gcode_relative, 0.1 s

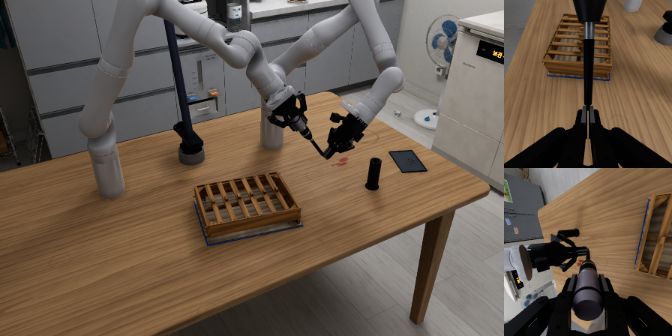R 405 213 290, 8 57 -82, -16 -80 -58, 31. L 421 338 150, -8 -69 -72, -99 12 0, 2. Camera 1466 -515 955, -74 39 -55, 48 88 -1

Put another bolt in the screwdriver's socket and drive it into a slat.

T1 G91 G1 X0.0 Y0.0 Z0.0 A0.0 B0.0 C0.0 S21.4
T2 G91 G1 X0.0 Y0.0 Z0.0 A0.0 B0.0 C0.0 S16.6
